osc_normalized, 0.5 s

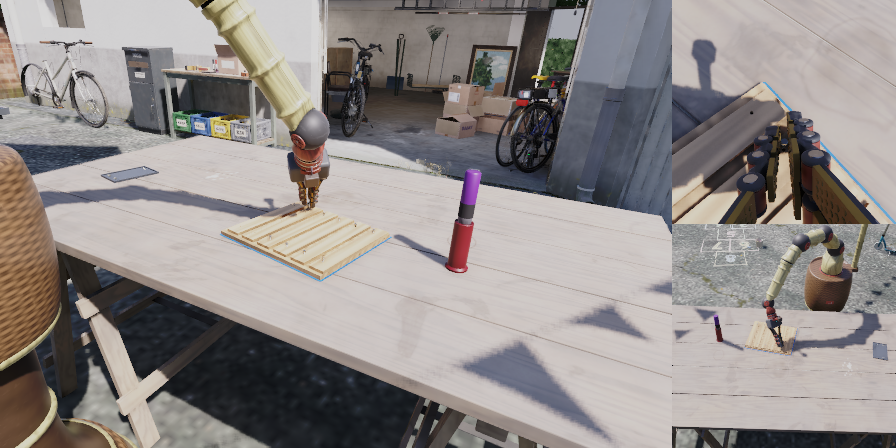R 663 -382 52, 54 33 -78, 63 -77 12, 6. Base. Camera -214 -897 437, 82 40 -41, 45 -89 4

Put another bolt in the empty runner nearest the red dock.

[-0.007, -0.005, 0.004, 0.000, 0.000, 0.000, 0.97, 0.000, 0.000, 0.000]
